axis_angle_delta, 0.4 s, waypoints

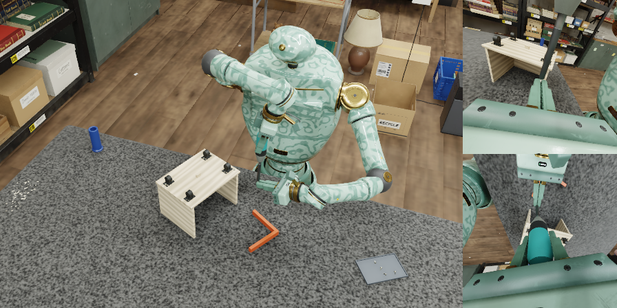R 490 -9 1117, 5 -25 -97, 99 17 0, 37. L 492 6 945, -17 -96 -24, -98 17 0, 2. Base. Camera 1602 268 2087, -71 -24 -66, -33 94 2

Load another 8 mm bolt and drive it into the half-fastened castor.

right position: -0.2 -0.1 0.0; rotation: 0.03 0.02 -1.00 20.2; gripper: 0.0
left position: 0.0 -0.1 0.1; rotation: -0.99 -0.05 0.10 0.1; gripper: 0.0
base: 0.0 0.0 0.0
